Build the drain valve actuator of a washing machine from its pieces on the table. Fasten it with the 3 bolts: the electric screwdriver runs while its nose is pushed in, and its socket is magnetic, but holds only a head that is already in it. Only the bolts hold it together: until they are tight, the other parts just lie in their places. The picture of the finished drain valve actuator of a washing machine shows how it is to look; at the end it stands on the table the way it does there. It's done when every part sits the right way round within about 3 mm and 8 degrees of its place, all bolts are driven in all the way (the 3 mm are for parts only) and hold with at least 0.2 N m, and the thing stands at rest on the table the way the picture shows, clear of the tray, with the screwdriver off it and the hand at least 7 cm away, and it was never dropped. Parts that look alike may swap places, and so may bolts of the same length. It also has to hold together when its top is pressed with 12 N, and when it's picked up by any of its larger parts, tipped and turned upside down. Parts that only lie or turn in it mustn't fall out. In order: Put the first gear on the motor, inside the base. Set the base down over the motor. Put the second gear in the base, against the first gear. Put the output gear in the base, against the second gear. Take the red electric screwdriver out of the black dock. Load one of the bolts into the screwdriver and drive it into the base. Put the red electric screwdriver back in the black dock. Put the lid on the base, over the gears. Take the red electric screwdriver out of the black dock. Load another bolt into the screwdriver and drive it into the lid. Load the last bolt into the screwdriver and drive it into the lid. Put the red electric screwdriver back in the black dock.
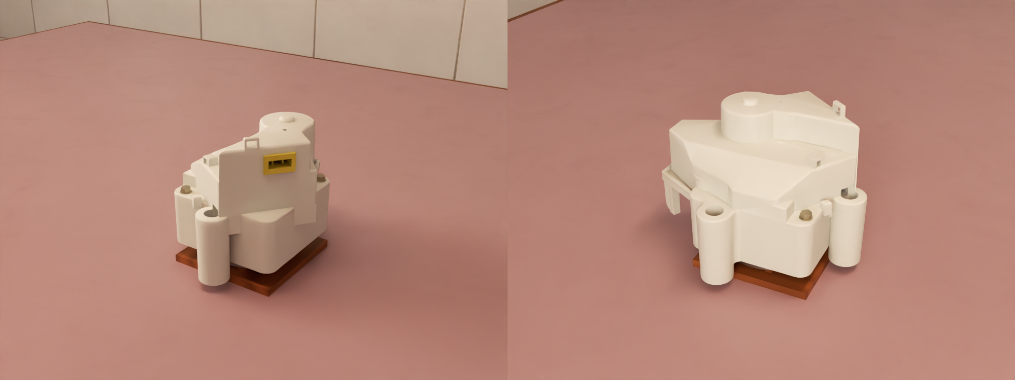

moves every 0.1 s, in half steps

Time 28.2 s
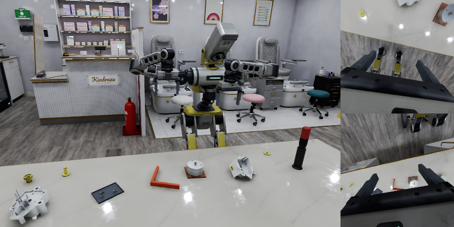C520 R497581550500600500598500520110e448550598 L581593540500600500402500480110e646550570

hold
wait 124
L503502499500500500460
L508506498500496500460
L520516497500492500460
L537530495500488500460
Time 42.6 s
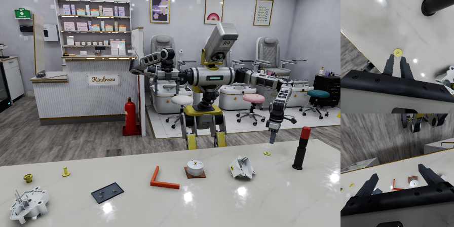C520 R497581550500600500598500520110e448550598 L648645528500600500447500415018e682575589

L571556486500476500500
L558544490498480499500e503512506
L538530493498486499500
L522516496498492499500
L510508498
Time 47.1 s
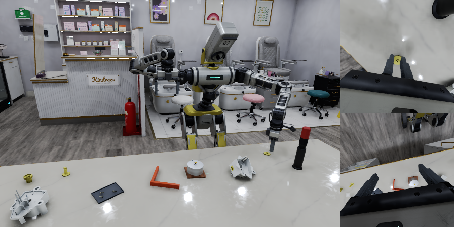C520 R497581550500600500598500520110e448550598 L646655528500600500449500414018e680580589

L465516506500508500500
L482522504500504500500
L495520502
L498516499
L500514500
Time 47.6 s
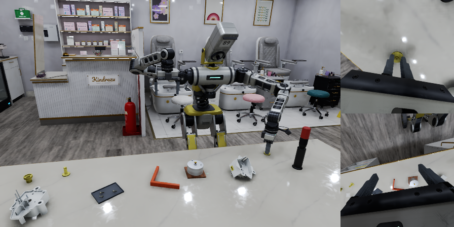C520 R497581550500600500598500520110e448550598 L642660528500600500447500415018e678582587

L500512500
hold
hold
L500504500500500500493
hold
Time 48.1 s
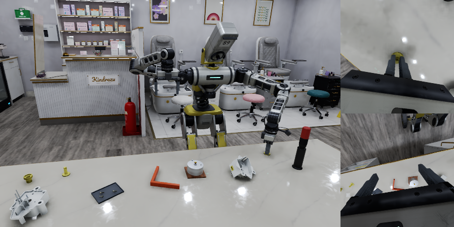C520 R497581550500600500598500520110e448550598 L642661528500600500447500415011e678583587

L500504500499500502496
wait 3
L502504501500500500497
L502504501500500500497
L502504501500500500497
L502504501500500500497
L502504501500500500497
L502504501501500498497
L502504501501500498497
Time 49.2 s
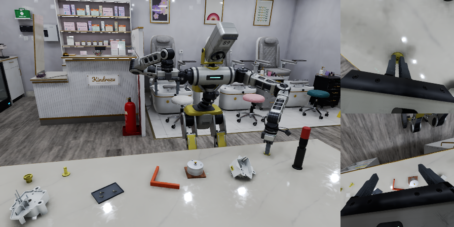C520 R497581550500600500598500520110e448550598 L642661528500600500447500415010e678583587

L502504501500500500497
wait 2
L502504501500500500497
L502504501500500500497
hold
L502504501500500500497
L502504501500500500497
hold
L502504501500500500497
L502504501500500500497
hold
L502504501501500498497
L502504501501500498497
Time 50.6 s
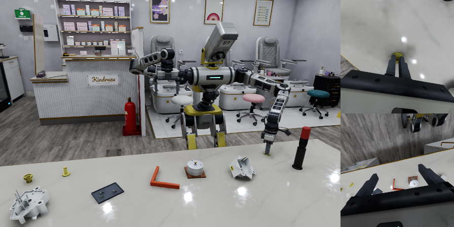C520 R497581550500600500598500520110e448550598 L642661528500600499447499415010e678583587

L502504501500500500497
hold
hold
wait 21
R500500500500502500500
R498502499500504500500
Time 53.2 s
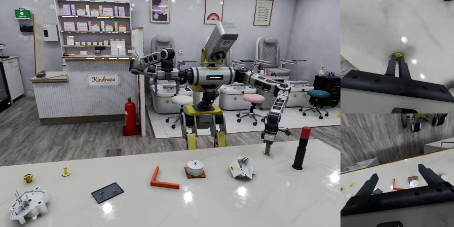C520 R497581550500600500598500519110e448550598 L642661528500600499447499415010e678583587

R497504501501506498500
R496504500500510496500e496510507
R495504502500514496500
R495506502500516496500e495512509
R495510502501518494500
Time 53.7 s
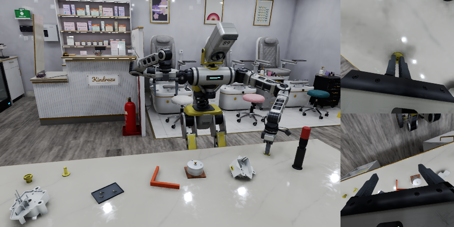C520 R495582551504600500600496507110e447553600 L642661528500600499447499415010e678583587

R496510500501520494500e496518507
R497512501504520493500e496516507 Le499496497
R500512500504522493500e494518506 L502504501500500500497
R501516498502524492500e495524502
R505518498503524490500e496530500
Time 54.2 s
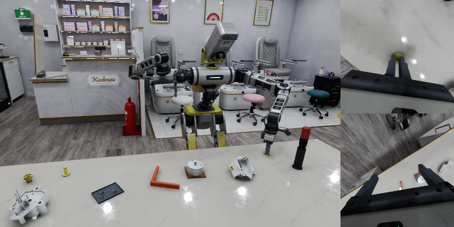C520 R495586551510599501599490488110e446559601 L642661528500600499447499415010e678582587

R510516498505524491500e498530495
R513516498507524490500e499528493
R516516495507522490500
R522516493506522492500e504528484
R526514494506522492500
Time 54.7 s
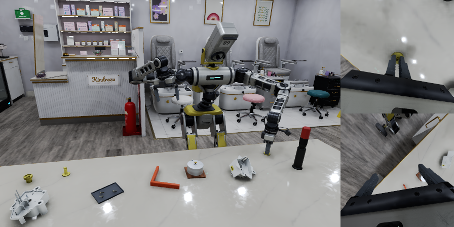C520 R499590550520598503591482464110e446566598 L642661528500600499447499415010e678582587

R530512491506520494500e507526474
R532510492506518497500e511526467 Le500508500
R535508489508516498500e512516465
R537504490508518498500e513510464
R537502490506516501500e513500466
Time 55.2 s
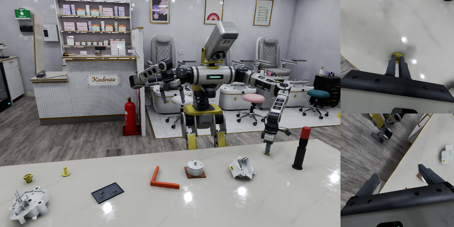C520 R508593547524597506583483448110e449571590 L642661528500600499447499415010e678582587

R533502493504514505500e513498466
R534500491504514505500e513492466
R532498492503514506500e515488467
R529496493502514508500e516484470
R525496495502514510500e515480472 Le503506499
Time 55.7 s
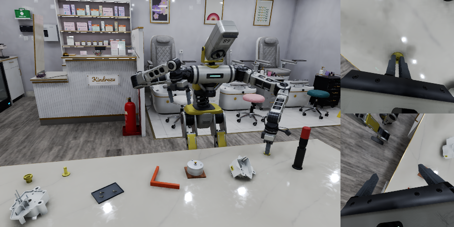C520 R517592546518598507577490436110e453569581 L642661528500600499447499415010e677581587

R522498496501514512500e513478475
R517494493499514511500e514478478 Le504508500
R514494494499512511500e513472484
R511494497499512511500
R510490494497512510500e512474486
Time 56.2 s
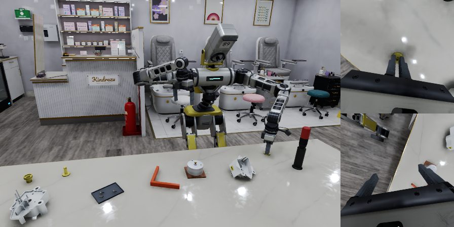C520 R521591544508600504569497427110e457563575 L642661528500600500447500415010e678583587

R507494495497510510500
R504496497495510509500e507476495 L500504500
R504498497496508507500
R502494496497506505500e506482497
R502496496499506506500
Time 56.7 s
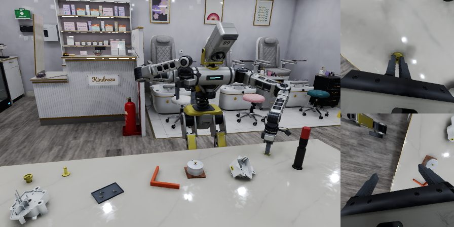C520 R522589543501600500563500422110e459557573 L642661528500600499447500415010e678583587

R501498498
R501500498499502502500
hold
R500500500
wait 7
L500500500
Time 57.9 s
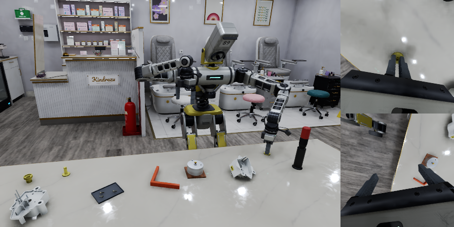C520 R522589543500600500562500421110e460556573 L642661528500600499447500415010e678583587

L500492500
L500476500
L500454500
L500450500502500501497
L500460500502500501497
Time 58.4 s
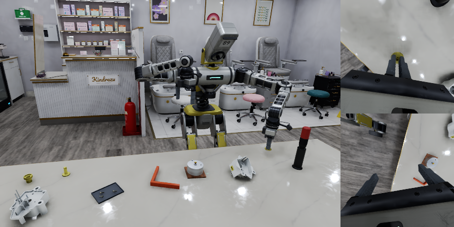C520 R522589543500600500562500421110e460556573 L643653529500600500447500415010e680579588

L500476500
hold
L500498500
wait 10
R503500499 L502500501 B500500504
R506500497500498500500 L509500505500498500500 B501500511
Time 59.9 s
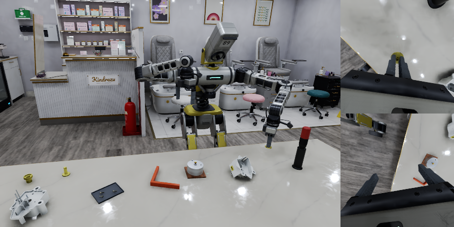C520 R522589543500600500562500421110e460556572 L643650529500600500447500415010e680578588

R515500492500496500500 L517500511500496500500 B502500518
R521500491500494500500e514490487 L522500514500494500500 B503500525
R521500491500494500500 L521500516500494500500 B503500531
R520500492500494500500 L521500516500494500500 B504500537
R520500492500494500500 L520500518500494500500 B504500543
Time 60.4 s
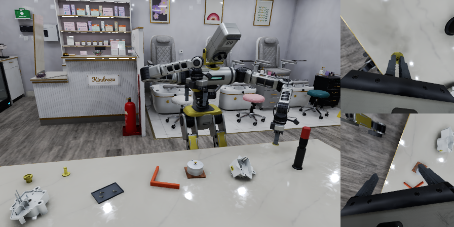C520 R538589536500600500573500432110e472555556 L659650540500600500460500408010e689577603

R520500492500494500500 L520502518500494500500 B505500549
R520500497500494500500 L517502518500494500500 B505501555
R520500497500496500500 L517500518 B506501559
R520500497500496500500 L516500517500496500500 B506500564
R515500497500496500500 L512500516500496500500 B507500568
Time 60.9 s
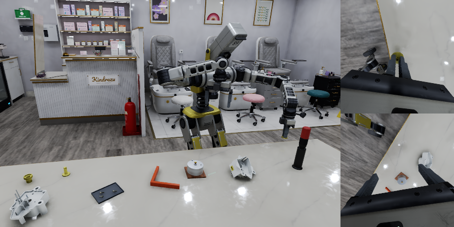C520 R567589528500600500588500453110e498554532 L684650564500600499486499401010e697577633

R513500500500496500500 L508500515500496500500 B507500572
R515500501500496500500 L508500515502496501500 B507501575
R512500502 L506500514502496501500 B508501578
R510500503500498500500 L506500514500496500500 B508501580
R508500502500496500500 L503500511 B508500582
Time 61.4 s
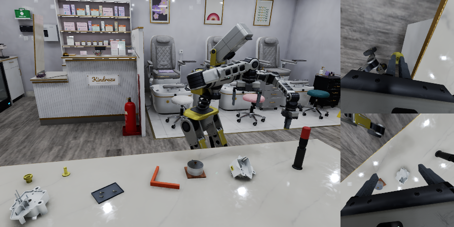C520 R605589529500600500599501483110e538553512 L704650600500600500519500402010e696577670

R505500503 L502500508 B508500583
R505500503 L502500505500498500500 B508501584
L500500504 B508501584
B508501583
B508500582
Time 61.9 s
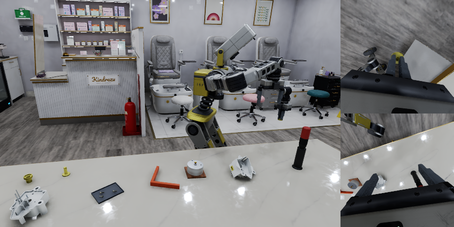C520 R641589542499600500599501517110e583553504 L711650642500600499550500413010e681577705

R499500497 L500500496 B508500581
R497500496 L501500494 B508500579
R496500495 L501500494500502500500 B508501576
R493500496500502500500 L502500492 B507501572
R492500494500504500500 L504500488500504500500 B507501569
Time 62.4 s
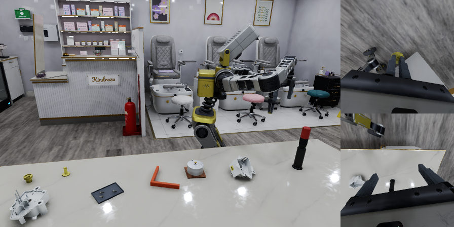C520 R667589562499600500590501544110e623553509 L707650677500600499572499431010e660577730

R491500491 L505500487 B506500565
R492500489501504498500 L508500486500504500500 B506500560
R491500486 L508500484500504500500 B505500555
R491500486500504500500 L509500482500504500500 B505500550
R492500485500506500500 L510500481502504501500 B505500544
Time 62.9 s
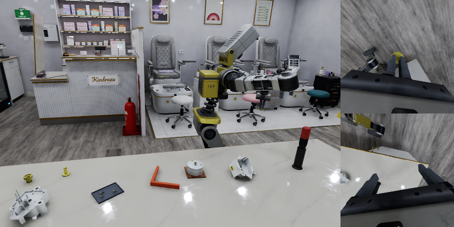C520 R682589580500600500580500561110e648554519 L698650700500600499584500445010e642577741

R492500485500506500500 L510500481503504499500 B504500538
R492500482500504500500 L513500480501506498500 B503500532
R490498481500504500500 L513498480498506499500 B502500526
R492500482500506500500 L514498478500506500500 B502500519
R492500482500506500500 L516500479500506500500 B501500512
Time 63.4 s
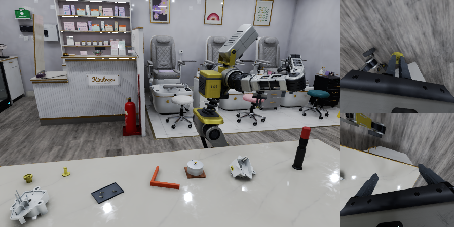C520 R686589586500600500576500565110e659555523 L695650707500600500587500451010e635578744

R491500479500506500500 L517500477500506500500 B501500506
R491500479500506500500 L515500476500506500500 B498500501
R492500482500506500500 L513500480 B492500500
R492500489 L508500489500502500500 B484500500
R496498495 L502498496 B477500500
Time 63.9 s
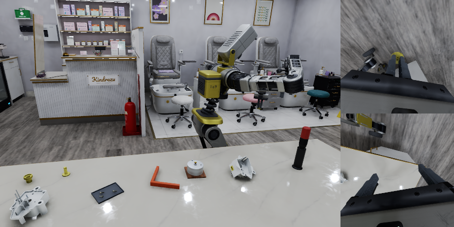C520 R682589582500600500578500562110e653556519 L695650703500600500585500448010e635578740

R499500497 L499498497 B470500500
R499500497 B464500501
B458500501
B453500500
L500500500 B448500500
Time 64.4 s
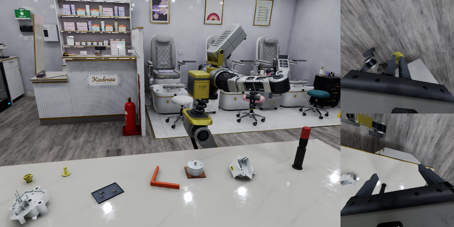C520 R661589577500600500578500563110e632556515 L675650698500600500585500448010e615578735

B443500500
B439500501
R499500502 L499498502 B436500501
B433500501
R500500500 L500500500 B430500500
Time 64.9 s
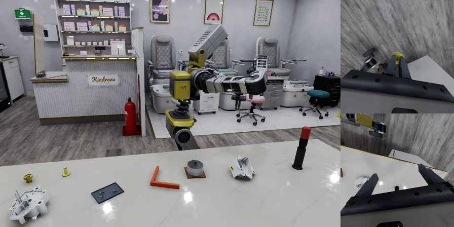C520 R632589572500600500578500563110e600556508 L645650693500600500586500448010e581578728

B429500500
B429500501
B429500501
L499500502 B429500501
L500498500 B430500500
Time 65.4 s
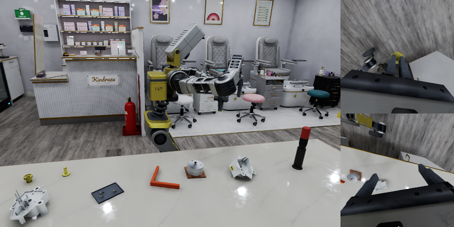C520 R590589563500600500578500563110e561556500 L603650684500600500586500448010e543578720

L501500498e503492499 B432500500
Re497494501 B435500500
B439500501
L499498502 B443500501
B447500501
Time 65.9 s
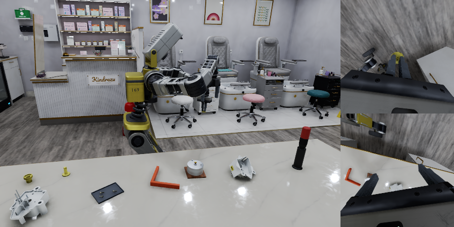C520 R559589556500600500578500563110e527556493 L571650677500600500586500449010e509578713

L501500498 B452500500
B457500500
B463500500
L502502501 B470500500
B477500500
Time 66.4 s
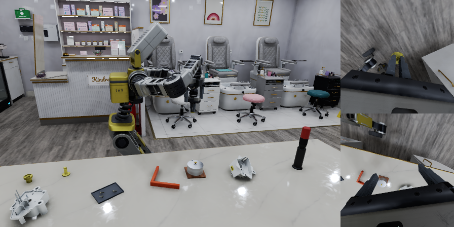C520 R534589551500600500578500563110e505556488 L547650672500600500586500449010e487578708

B483500500
B490500500
hold
R501500498 L503502499500502500500 B501500495
R498500492500504500500 L507500490500504500500 B502500486
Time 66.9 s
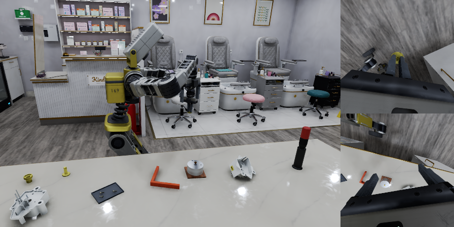C520 R529589549500600500578500563110e500556487 L543650670500600500585500448010e483578707

R490500481500506500500 L514498478500506500500 B502500477
R486500475500506500500 L516498470500506500500 B503500468
R486500475500506500500 L516500470500506500500 B505500460
R487500477500508500500 L516502470500508500500 B506500453
R486500479500508500500 L513500471500508500500 B506500447
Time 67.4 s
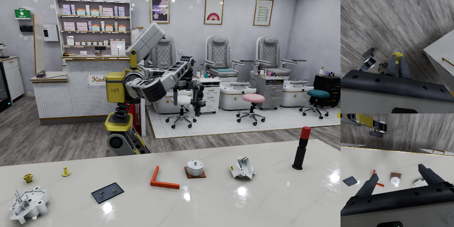C520 R521589532500600500589500546110e482558476 L557650648500600499574500432010e503578694

R484500480500506500500 L511500472501506498500 B507499440
R483500482500506500500 L510500473501506498500 B508499434
R486500484499506502500 L507500474500506500500 B509499429
R488500489499504502500 L505500478500506500500 B509500425
R489500492500504500500 L502500483 B509500422
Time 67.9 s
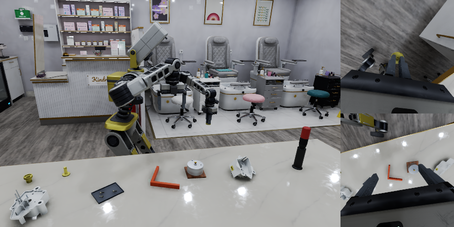C520 R501589508500600500599500517110e448560466 L571650607500600500549500413010e532579666

R489500492 L500500487500502500500 B509499421
R491500495500502500500 L499500488500502500500 B510499420
R495500497500502500500 L500500491 B510499419
L500500496 B510499419
B509499421
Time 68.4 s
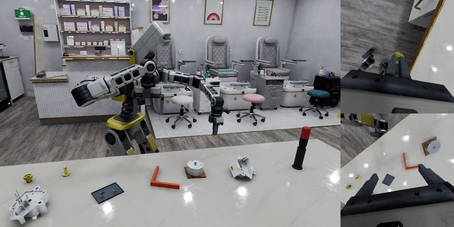C520 R474589491500600500599500484110e410561468 L572650562500600500519500402010e553579629

R502500501 L500498504 B509500424
R507500504500498500500 L503500511 B509500428
R512500504 L507500513498498499500 B508500432
R513500500500496500500 L506500514500496500500 B508499438
R513500500500496500500 L507500517500496500500 B507499444
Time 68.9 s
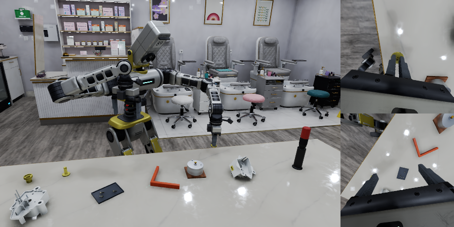C520 R451589484500600500592500460110e383560477 L564650528500600500493500400010e563579598

R518500500500494500500 L510500519500494500500 B506500450
R522500501499494502500 L513500523500494500500 B505500457
R525500500500494500500 L517500527500494500500 B504500466
R526500498500494500500 L517500527500494500500 B503500474
R526500498500494500500 L519500528500492500500 B502500482
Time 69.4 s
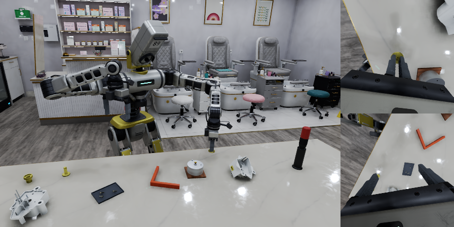C520 R442589482500600500587500451110e374558483 L559650515500600500484500401010e568579585

R528500499500492500500 L519500528500492500500 B501500491
R530500500500492500500 L519500528500492500500
R525500500500494500500 L515500526500494500500
R516500500500496500500 L510500519502496501500
R509500500 L506500510
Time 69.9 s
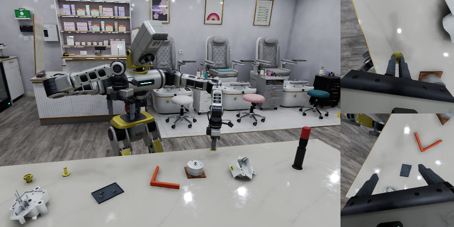C520 R447589481500600500589500455110e378557481 L562650520500600500488500401010e570578590

R504500500500498500500
L500500500
hold
hold
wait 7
R499502497500502500500
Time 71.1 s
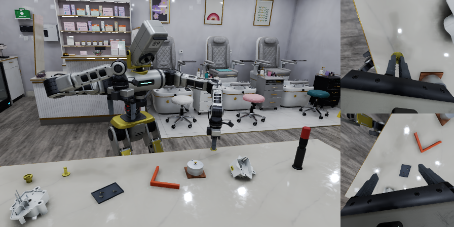C520 R447589481500600500590500456110e379556481 L562650520500600500489500401010e570578590

R496504491500508500500
R489510478500516500500
R480518462501530498500
R472526446501544498500
R464532436503552499500
